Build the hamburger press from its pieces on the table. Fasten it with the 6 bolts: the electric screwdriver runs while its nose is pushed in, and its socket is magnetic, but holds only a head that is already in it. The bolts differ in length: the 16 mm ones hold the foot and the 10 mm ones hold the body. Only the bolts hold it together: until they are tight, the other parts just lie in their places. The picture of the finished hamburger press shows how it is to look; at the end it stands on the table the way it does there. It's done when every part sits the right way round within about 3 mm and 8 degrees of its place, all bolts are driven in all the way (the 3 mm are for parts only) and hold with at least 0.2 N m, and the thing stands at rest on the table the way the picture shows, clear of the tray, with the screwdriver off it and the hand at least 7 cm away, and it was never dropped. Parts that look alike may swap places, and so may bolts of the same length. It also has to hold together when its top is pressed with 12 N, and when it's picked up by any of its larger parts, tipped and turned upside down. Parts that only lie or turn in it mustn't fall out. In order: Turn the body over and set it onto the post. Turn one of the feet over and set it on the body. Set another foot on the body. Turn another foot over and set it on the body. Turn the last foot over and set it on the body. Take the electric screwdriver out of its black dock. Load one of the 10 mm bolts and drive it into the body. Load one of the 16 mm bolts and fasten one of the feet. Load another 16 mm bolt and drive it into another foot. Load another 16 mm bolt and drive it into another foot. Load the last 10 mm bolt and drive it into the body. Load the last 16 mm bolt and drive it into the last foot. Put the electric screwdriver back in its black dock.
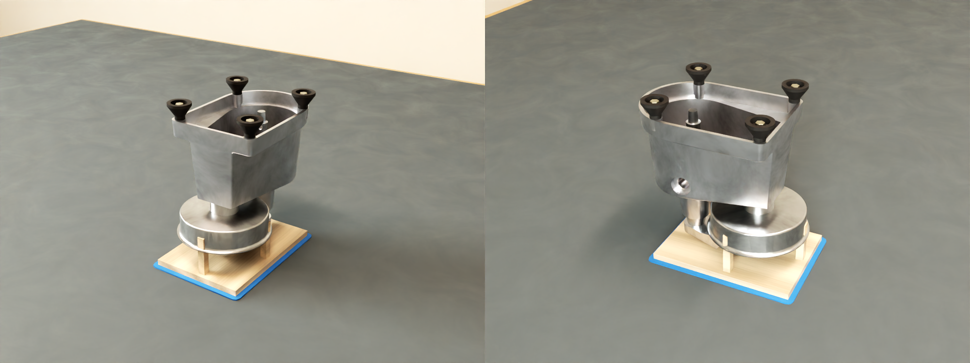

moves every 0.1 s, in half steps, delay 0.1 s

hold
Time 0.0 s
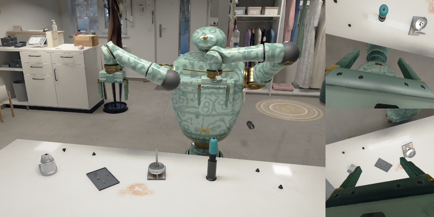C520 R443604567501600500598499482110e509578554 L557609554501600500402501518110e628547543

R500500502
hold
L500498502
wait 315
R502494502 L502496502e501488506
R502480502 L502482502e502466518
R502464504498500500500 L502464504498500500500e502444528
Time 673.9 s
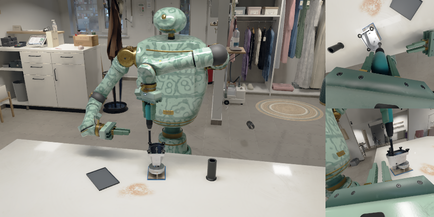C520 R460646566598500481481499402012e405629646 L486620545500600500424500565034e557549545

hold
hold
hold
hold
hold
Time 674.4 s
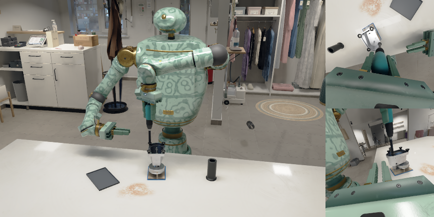C520 R460646566598500481481499402012e405629646 L486621545500600499424501565034e557549545

hold
hold
hold
hold
L502508500
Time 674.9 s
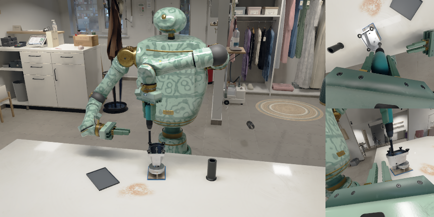C520 R460646566598500481481499402012e405629646 L486621545500600500424500565034e557550545

hold
hold
hold
L502508502
hold
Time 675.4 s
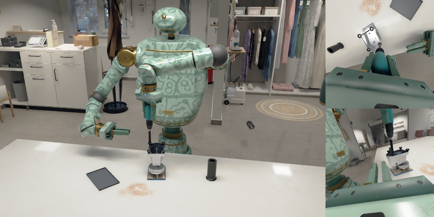C520 R460646566598500481481499402012e405629646 L486621545500600500424500565034e557550545

L502508500
hold
hold
L502508502
hold
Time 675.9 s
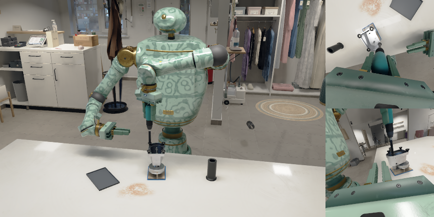C520 R460646566598500481481499402012e405629646 L486621545500600500424500565034e557550545

hold
L502508500
hold
hold
L502508502
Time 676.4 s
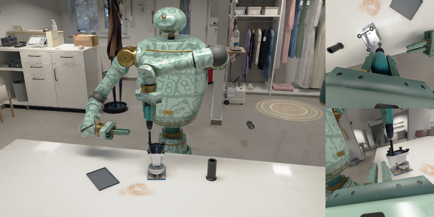C520 R460646566598500481481499402012e405629646 L486621545500600500424500565034e557550545

hold
hold
hold
L502508500
hold
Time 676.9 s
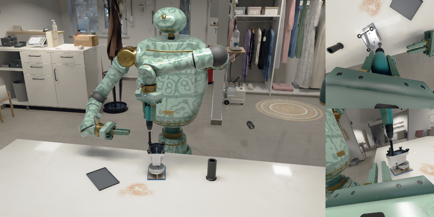C520 R460646566598500481481499402012e405629646 L486622545500600500424500565034e557550545

hold
hold
hold
L502508502
hold
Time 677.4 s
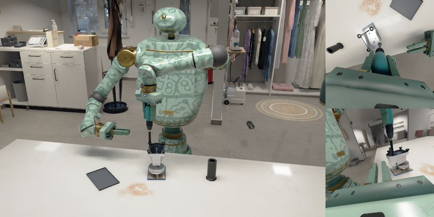C520 R460646566598500481481499402012e405629646 L486622545500600500424500565034e557550545

hold
hold
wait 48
L502506502
L502502502
L502494502
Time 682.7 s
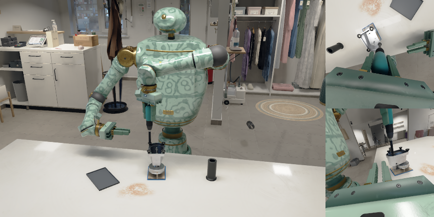C520 R460646566598500481481499402012e405629646 L486622545500600500424500565034e557550545

L506482501
L512472499
L527464494
L541466489
L564478479
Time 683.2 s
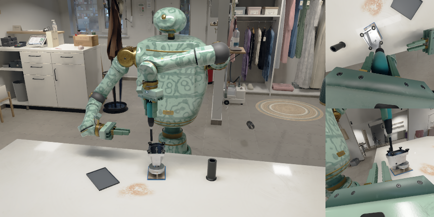C520 R460646566598500481481499402012e405629646 L489617544501600500424501565034e560547545

L583492473
L595502470500498500500
L599508470
L599510468
L601510466
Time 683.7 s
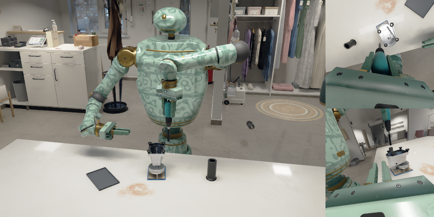C520 R460646566598500481481499402012e405629646 L510615537500600500424500565034e581546545

L599510466
L599512466
L599512466
L599512468
L591514472
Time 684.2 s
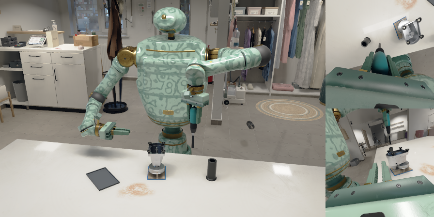C520 R460646566598500481481499402012e405629646 L536618528500600500424500565034e605552551

L576518476
L556520483
L537520489
L519516494
L506512499
